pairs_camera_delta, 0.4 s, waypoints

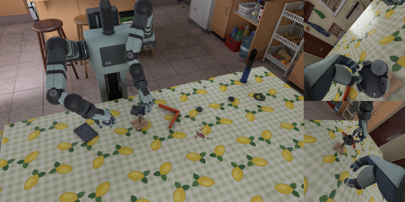R -206 108 956, -1 73 68, 95 -20 23, 30, tips 12 18 105, 20 61 106, 5 61 105, -8 34 56. L -35 42 1077, -1 74 68, -54 -57 61, 17, tips 13 -24 105, 20 -54 105, 5 -54 105, -8 -34 56. Base. Camera 882, 1 -74 -68

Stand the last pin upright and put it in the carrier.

R: position x=+0 y=+0 z=+0 grip=-1 thumb thumb_x=+0 thumb_y=+0 thumb_z=+0 middle middle_x=+0 middle_y=+0 middle_z=+0 ring ring_x=+0 ring_y=+0 ring_z=+0 | L: position x=+0 y=-22 z=-21 grip=+1 thumb thumb_x=+0 thumb_y=+0 thumb_z=+0 index index_x=+0 index_y=+0 index_z=+0 middle middle_x=+0 middle_y=+0 middle_z=+0 ring ring_x=+0 ring_y=+0 ring_z=+0 | base forward=+0 left=+0 turn_left=+0.0
